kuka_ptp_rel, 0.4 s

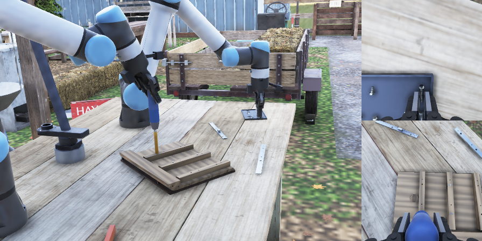R joints 44 -6 124 143 86 -10, 314 32 230, 26 34 -90, 81 -59 1, 32. L joints -32 21 116 137 90 165, 572 578 35, 0 0 -100, 29 -96 0, 6. Camera 804 -1100 524, -32 90 -30, 95 32 -5

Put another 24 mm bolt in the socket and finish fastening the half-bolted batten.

R: PTP_REL {A1 0.01, A2 0.09, A3 0.04, A4 0.12, A5 0.00, A6 0.01}
R: GRIP(22.1)
L: PTP_REL {A1 -0.09, A2 0.64, A3 0.14, A4 0.77, A5 0.00, A6 -0.09}
L: GRIP(8.0)
